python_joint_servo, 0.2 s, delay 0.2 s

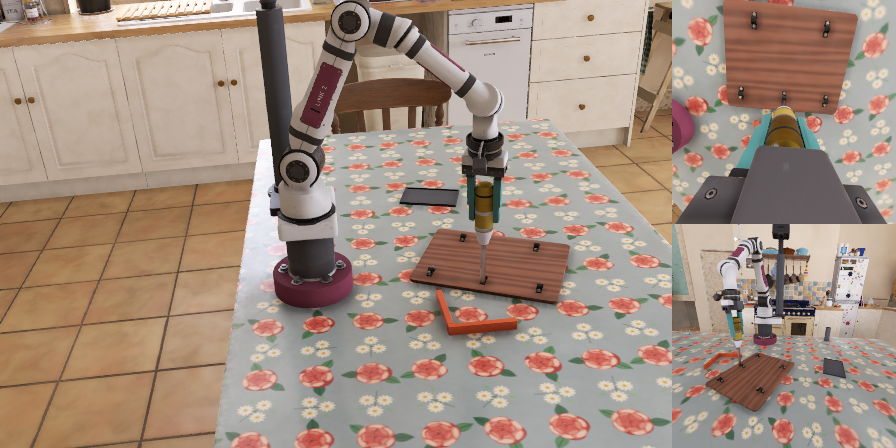R joints 12 17 112 -10 58 -97, 354 -55 171, 4 8 -100, 91 -42 1, 36. Camera 45 -1306 819, 1 89 -46, 100 -4 -7
arm.servo_j([0.207, 0.300, 1.957, -0.167, 1.016, -1.686])
arm.gripper.move(0.036)

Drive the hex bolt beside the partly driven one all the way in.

arm.servo_j([0.205, 0.308, 1.960, -0.166, 1.005, -1.680])
arm.gripper.move(0.026)
